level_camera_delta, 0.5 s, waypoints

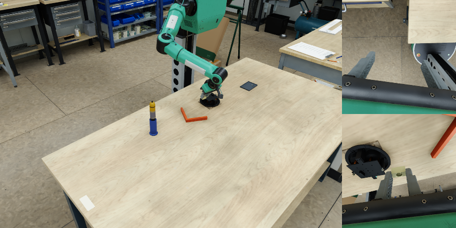R 206 845 1354, -26 87 42, -85 0 -53, 27. L 775 553 2150, 0 100 0, -85 0 -53, 92. Base. Camera 960, 0 59 81, 100 0 0

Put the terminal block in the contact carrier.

R530506549499500499491 L500500500 B500500500
